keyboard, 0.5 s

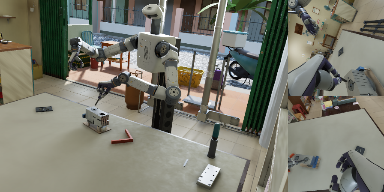R -427 467 1755, 63 73 -27, -71 39 -59, 11, tips 18 28 106, 18 65 107, 7 44 74, -10 40 66, -22 39 59. L -243 584 1549, -45 86 -26, 75 19 -63, 0, tips 15 -38 124, 17 -50 125, 6 -45 63, -10 -43 56, -22 -42 51. Base. Camera 778, 3 34 94, 100 -9 0

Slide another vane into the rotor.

L> d2 f17 w2 k5 e1 l2
